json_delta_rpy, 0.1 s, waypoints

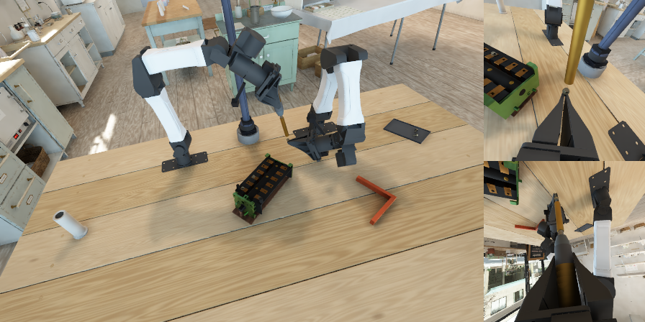R 176 77 260, 23 76 -61, -96 30 0, 30. L 194 124 93, -45 -78 -44, -87 50 0, 3. Camera 820 -148 682, -70 9 -70, 23 97 -11

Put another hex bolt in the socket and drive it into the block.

{"right": {"position": {"x": 0.8, "y": -0.4, "z": 0.4}, "rotation": {"roll": 0.0, "pitch": 0.1, "yaw": -0.3}, "grip": 0.33}, "left": {"position": {"x": -1.0, "y": -0.5, "z": 3.3}, "rotation": {"roll": -0.1, "pitch": 0.1, "yaw": 0.0}, "grip": 0.00}}
